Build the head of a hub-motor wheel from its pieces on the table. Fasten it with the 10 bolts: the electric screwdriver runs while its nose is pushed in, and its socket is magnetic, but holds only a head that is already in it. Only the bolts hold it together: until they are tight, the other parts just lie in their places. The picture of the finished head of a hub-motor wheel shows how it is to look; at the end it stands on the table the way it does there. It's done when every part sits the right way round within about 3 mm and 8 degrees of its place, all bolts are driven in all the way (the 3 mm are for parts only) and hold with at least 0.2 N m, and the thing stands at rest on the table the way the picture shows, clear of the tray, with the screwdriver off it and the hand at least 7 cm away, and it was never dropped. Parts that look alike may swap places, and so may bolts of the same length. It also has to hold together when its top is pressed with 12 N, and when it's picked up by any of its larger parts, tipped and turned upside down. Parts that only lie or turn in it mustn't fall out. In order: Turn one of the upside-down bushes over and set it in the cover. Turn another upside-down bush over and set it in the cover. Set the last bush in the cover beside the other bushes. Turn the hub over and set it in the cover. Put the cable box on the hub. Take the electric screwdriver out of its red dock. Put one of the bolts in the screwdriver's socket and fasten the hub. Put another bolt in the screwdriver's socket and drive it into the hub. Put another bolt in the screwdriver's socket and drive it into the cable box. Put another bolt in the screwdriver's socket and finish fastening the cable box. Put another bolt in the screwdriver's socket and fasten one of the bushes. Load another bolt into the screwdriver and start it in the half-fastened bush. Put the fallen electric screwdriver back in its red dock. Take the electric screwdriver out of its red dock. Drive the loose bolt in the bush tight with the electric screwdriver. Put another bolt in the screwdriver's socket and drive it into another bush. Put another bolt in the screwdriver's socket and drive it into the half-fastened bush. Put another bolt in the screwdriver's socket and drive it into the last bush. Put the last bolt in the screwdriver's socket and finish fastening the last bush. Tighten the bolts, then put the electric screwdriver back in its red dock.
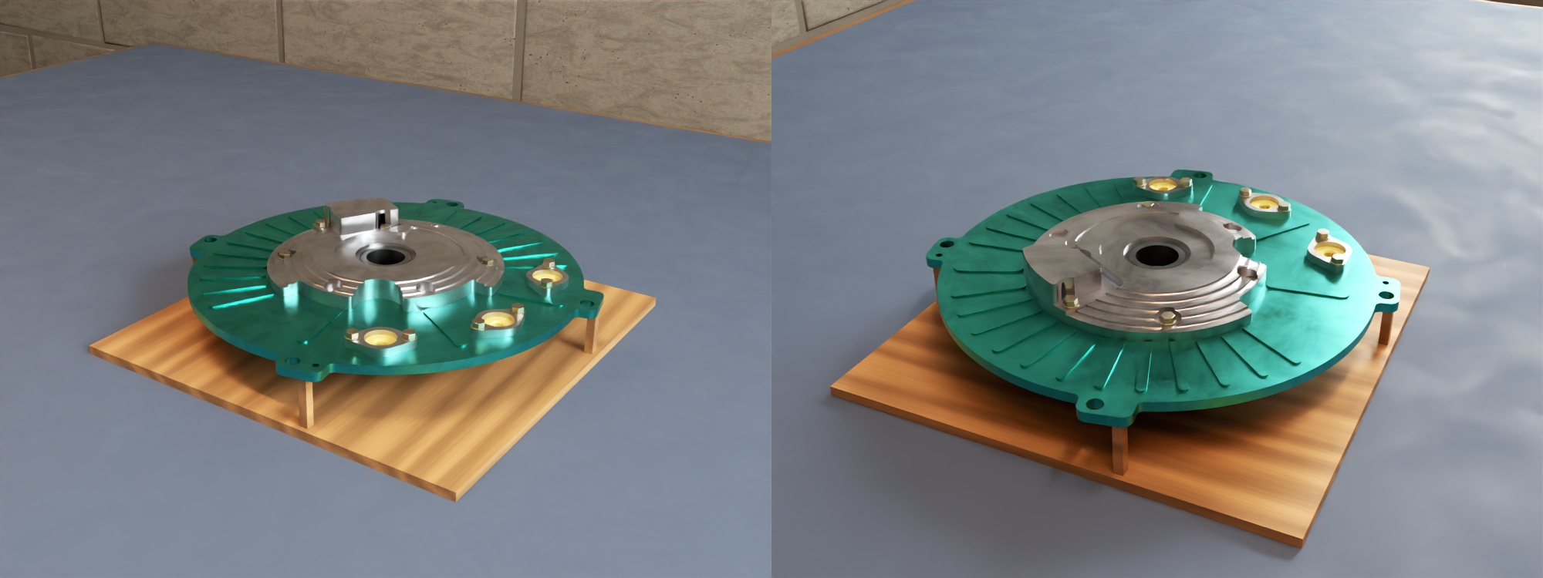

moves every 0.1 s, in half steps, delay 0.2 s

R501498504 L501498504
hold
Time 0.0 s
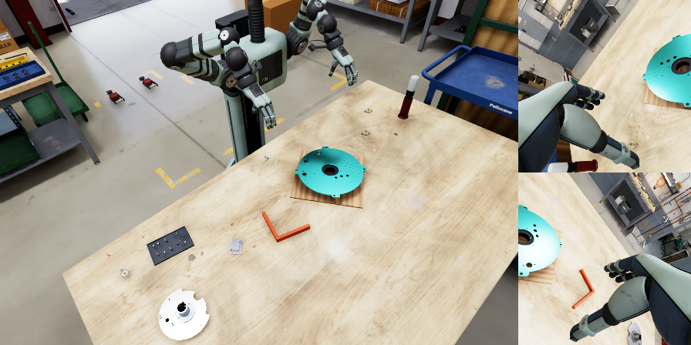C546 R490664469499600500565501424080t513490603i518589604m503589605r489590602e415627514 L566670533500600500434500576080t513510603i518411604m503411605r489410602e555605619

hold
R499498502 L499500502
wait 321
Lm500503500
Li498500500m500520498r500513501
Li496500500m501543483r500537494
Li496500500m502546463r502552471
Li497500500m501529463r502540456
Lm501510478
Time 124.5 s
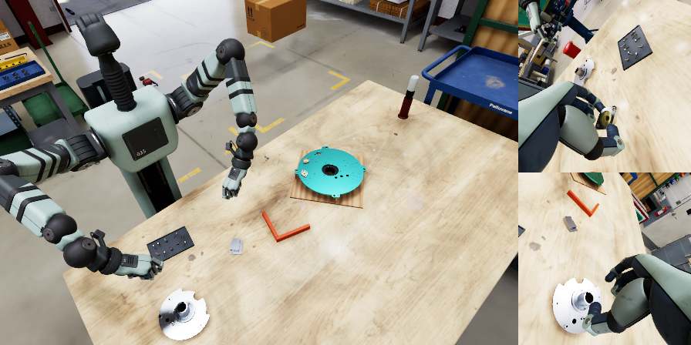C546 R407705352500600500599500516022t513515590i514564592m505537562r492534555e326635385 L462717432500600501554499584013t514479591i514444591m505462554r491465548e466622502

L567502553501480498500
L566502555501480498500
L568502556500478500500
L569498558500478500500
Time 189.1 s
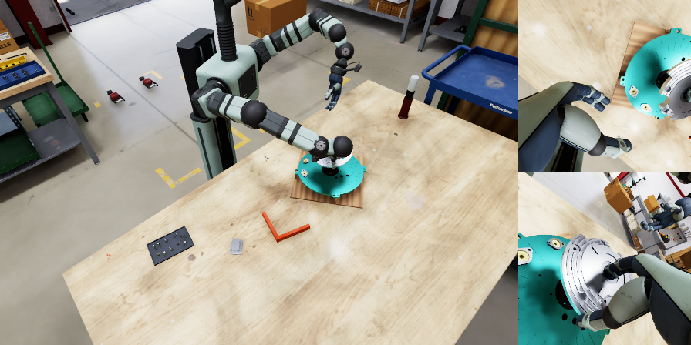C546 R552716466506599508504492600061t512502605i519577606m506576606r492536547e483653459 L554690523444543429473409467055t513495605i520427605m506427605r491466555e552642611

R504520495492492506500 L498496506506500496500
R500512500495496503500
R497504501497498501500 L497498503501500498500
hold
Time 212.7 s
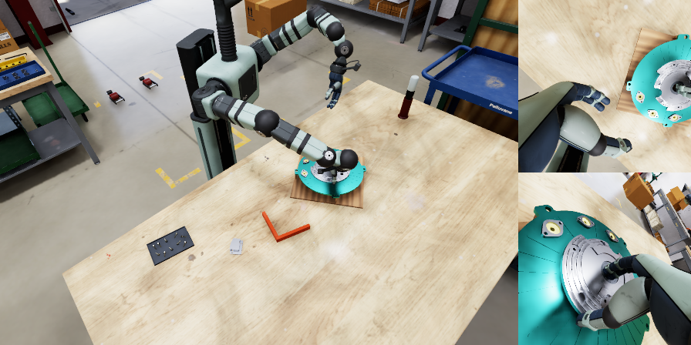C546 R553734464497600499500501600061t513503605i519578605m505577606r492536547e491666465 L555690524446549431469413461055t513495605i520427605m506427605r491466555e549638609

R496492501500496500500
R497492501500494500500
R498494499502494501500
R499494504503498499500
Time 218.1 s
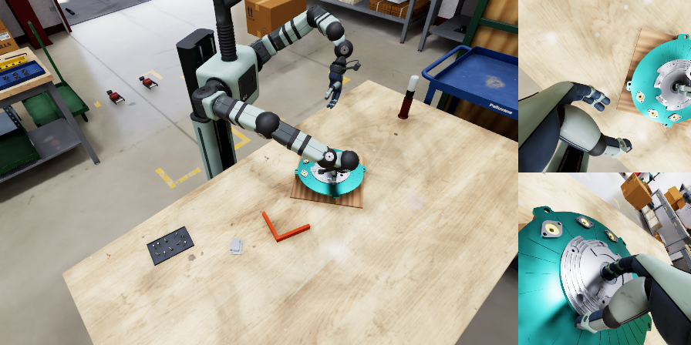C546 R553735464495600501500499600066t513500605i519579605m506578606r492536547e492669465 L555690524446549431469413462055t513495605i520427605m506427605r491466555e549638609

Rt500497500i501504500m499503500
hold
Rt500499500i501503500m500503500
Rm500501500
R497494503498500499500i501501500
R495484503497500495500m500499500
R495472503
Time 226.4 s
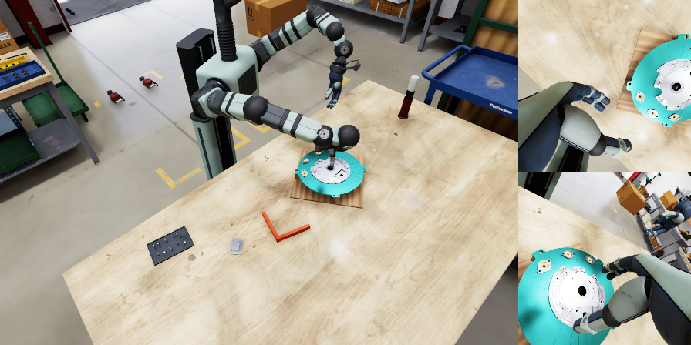C546 R548704459495600501501499600073t512497605i520583606m505582606r492534555e485651462 L555690524446549431469413462055t513495605i520427605m506427605r491466555e549638609

R480494491500518500500t500503500i500497500m500496500 L514492509501504492500
R473494487498524499500t500506500 L519492513500506487500
R470494484498528499500t501517500i499493500m500492499r500500498 L522490516501506484500
R466496481498532499500t501526497i499487500m500488498 L522490516502508482500e483474501
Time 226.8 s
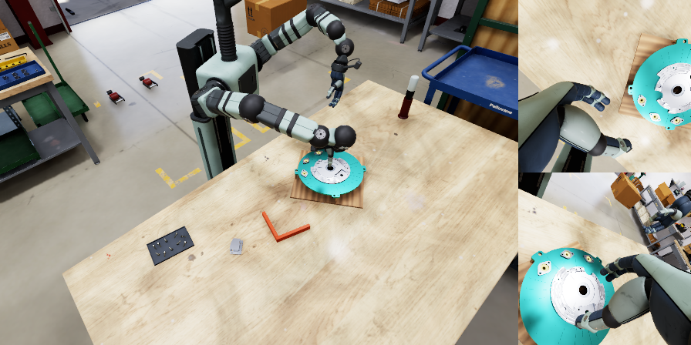C546 R545703458495600501510499600063t513501605i520578606m505578606r492534555e481648460 L557689526447552433465415462055t513495605i520427605m506427605r491466555e548636608

R464500480498534499500t500495500i500501500m500501500r500500501 L519490513502510482500
R464500480498534499500 L517490512501510484500
R464502480498536499500t499484500 L517492514501508484500
R466502481498536499500 L517492514502508482500
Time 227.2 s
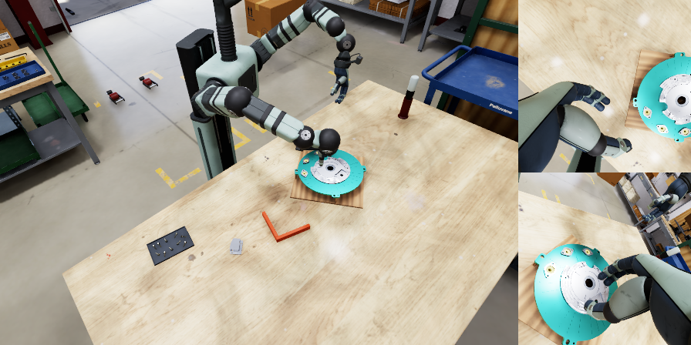C546 R539703454495600501533501594037t513519604i519569606m505569605r492534554e471638458 L562687529450559437451421464055t513495605i520427605m506427605r491466555e545631609

R468502481497534501500 L516492516502510482500
R469504479498532499500t500499500 L515494518501512484500
R469506477498532499500 L515494518501512484500
R469506479498534499500 L515492518503510484500
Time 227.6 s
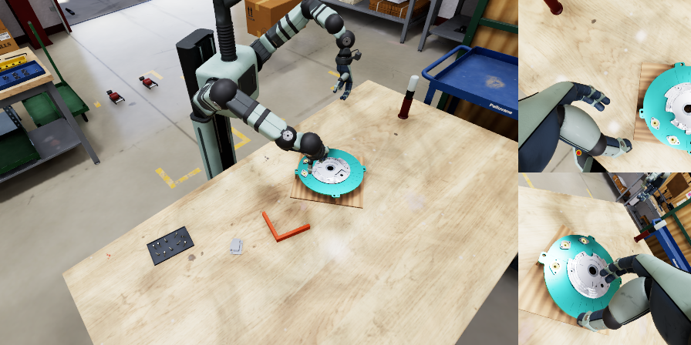C546 R531704449496600501557502582059t512504604i520576606m505575605r492534556e461631458 L566686531454567441439428467055t513495605i520427605m506427605r491466555e543629610

R466504481500536500500 L513492519503510484500
R464504480500534500500 L511494516504512482500
R465506478498534499500e461492498 L511494516503512484500
R467506479497534501500 L513494519503512484500
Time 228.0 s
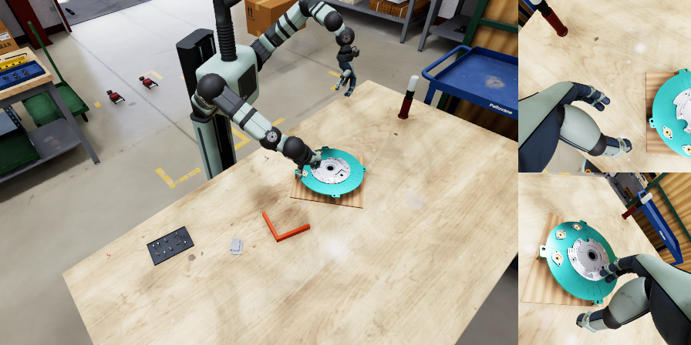C546 R525705444496600501577502564060t512503605i520576606m505575605r492534556e452627458 L570685535458573446428437471055t513495605i520427605m506427605r491466555e542627612

R467506479497534501500 L512494521503512484500
R467506479498534499500 L512494521503512484500
R466506481498534499500 L510494520503514484500
R466508481498534499500 L510494522502514486500
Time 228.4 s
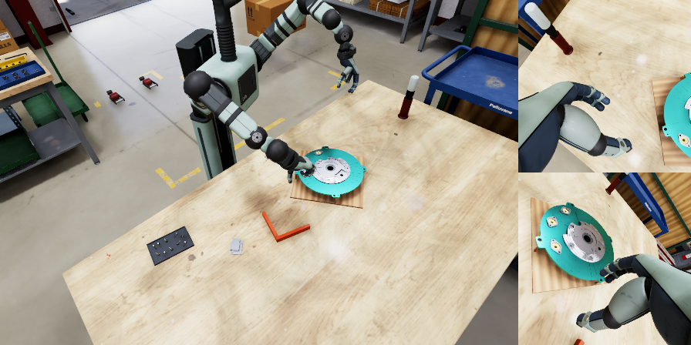C546 R517707438496600501591503542060t512503605i520576606m505575605r492534556e443624458 L573684539462579452418447477055t513495605i520427605m506427605r491466555e540625615

R466508481498534499500 L512494523504512487500
R468508481498534499500 L510494522505512485500
R469506479498534499500 L508496521505514485500
R467508479500534500500 L507496523504514487500
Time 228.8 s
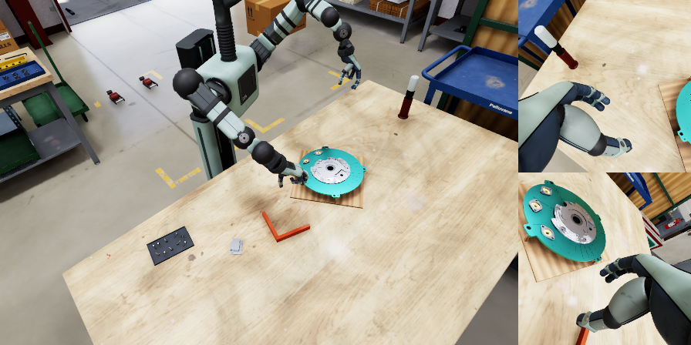C546 R510709433497600501599503517060t512503605i520576606m505575605r492534556e436622459 L576683544467584458411457484055t513495605i520427605m506427605r491466555e538624618

R464510480499536502500 L508496526504514487500
R464510482497536501500 L506496527504514487500
R465508484498534499500e498486514 L503494528504514487500
R468508483498532499500e510484516 L502494526506514487500
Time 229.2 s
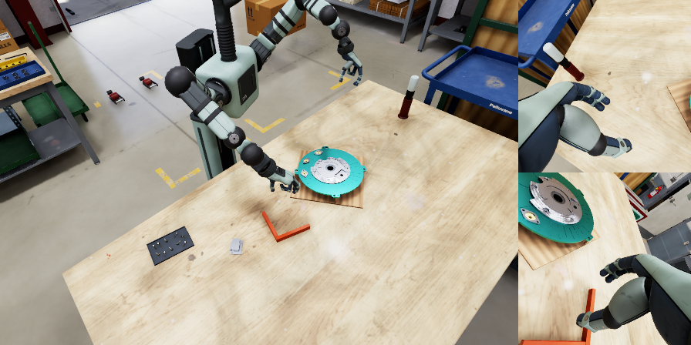C546 R503711428497600501599503490060t512503605i520576606m505575605r492534556e431621461 L578682549472589465406468493055t513495605i520427605m506427605r491466555e537624622

R469508479498534499500e518484516 L505492525506516487500e500506519
R467510479500536500500e520486515 L506494527506516489500
R466510481500534500500e523486514 L504496527506514489500
R465510478498534499500e527488513 L501496528506514487500
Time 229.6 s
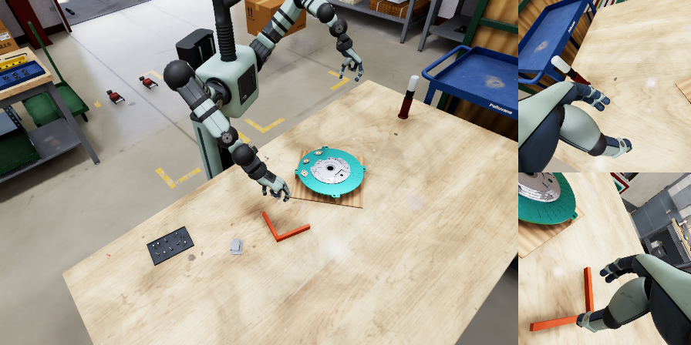C546 R495714423498600500592502461060t512503605i520576606m505575605r492534556e432617465 L580681555478594472402478504055t513495605i520427605m506427605r491466555e536624629

R465510478498534499500e532490512 L500496527506516487500
R467510479500534500500e534492511 L499498529508516490500
R469508477498534499500e537494510 L501496530508514490500
R467510479498534499500e539498509 L501496530508514490500
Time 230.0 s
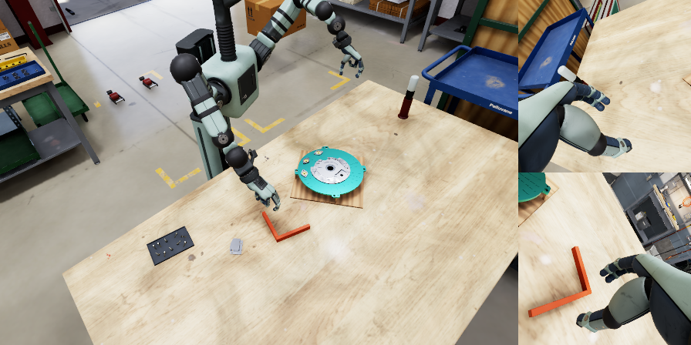C546 R488716419498600500581502441060t512503605i520576606m505575605r492534556e436615467 L581681560483596478402486513055t513495605i520427605m506427605r491466555e534625633

R465512478500536500500e542500507 L500494532508516490500
R467514479500536500500 L498496531508516490500
R471516480498534499500 L496496530507516492500
R469516479498532499500 L496496532507516492500
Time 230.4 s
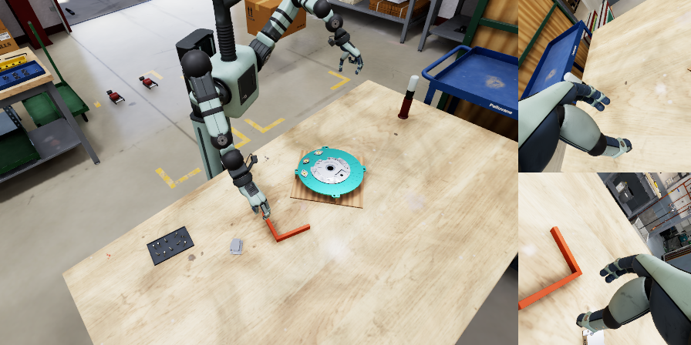C546 R481719414499600501562501422060t512503605i520576606m505575605r492534556e444614469 L581680567488598486403492524055t513495605i520427605m506427605r491466555e532626638

R465516478500532500500 L495496534509516490500
R463518477500534500500 L495496536509514490500
R465520478498536499500 L493494534507514492500
R465520478498536499500 L495494530506514494500
